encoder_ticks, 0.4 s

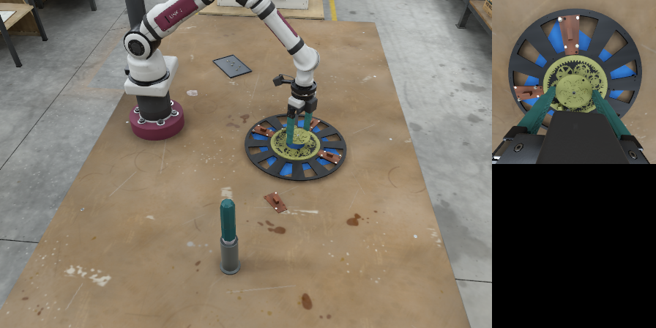R joints 8 47 90 -14 51 16, 451 -62 809, 0 -1 -100, -59 -80 0, 74. Camera 385 -996 1563, -7 72 -69, 100 10 0
2136,2579,3068,1892,2623,2228,74

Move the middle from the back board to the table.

2035,2553,3076,1887,2649,2215,64
